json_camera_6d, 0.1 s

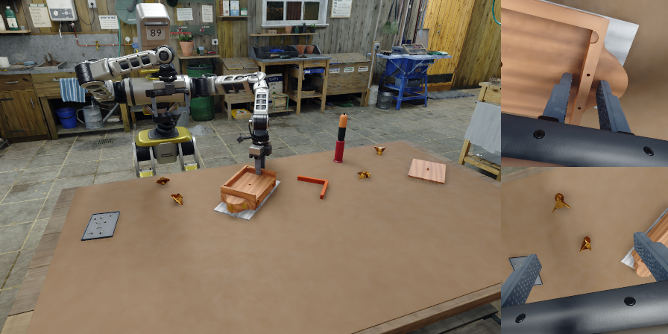R -301 -212 1192, 1 90 44, 95 -14 28, 110. L 40 13 1295, 1 90 44, 44 -39 81, 30. Base. Camera 1407, 0 -90 -44
{"right": {"position": [-0.301, -0.212, 1.192], "rotation": [-0.315, -0.411, 0.855, 0.949, -0.143, 0.281], "gripper": 0.110}, "left": {"position": [0.040, 0.013, 1.295], "rotation": [-0.897, -0.186, 0.402, 0.443, -0.395, 0.805], "gripper": 0.030}, "base": [0.000, 0.000, 0.000]}

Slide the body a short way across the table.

{"right": {"position": [-0.301, -0.212, 1.192], "rotation": [-0.315, -0.411, 0.855, 0.949, -0.143, 0.281], "gripper": 0.110}, "left": {"position": [0.040, 0.013, 1.294], "rotation": [-0.897, -0.185, 0.402, 0.443, -0.395, 0.805], "gripper": 0.000}, "base": [0.000, 0.000, 0.000]}
